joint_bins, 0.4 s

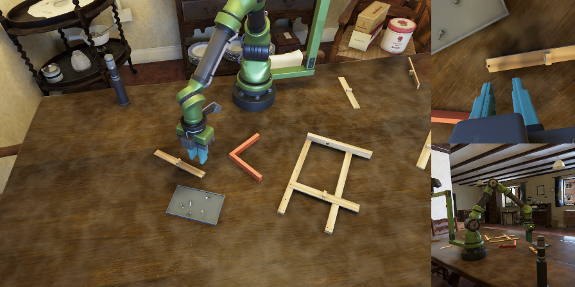R joints 19 27 -23 109 1 54 -26, 317 -243 826, 1 0 -100, -62 -78 -1, 26. Camera 884 -242 1508, -66 6 -74, 14 99 -4

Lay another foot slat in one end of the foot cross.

160 147 130 116 137 123 98 70
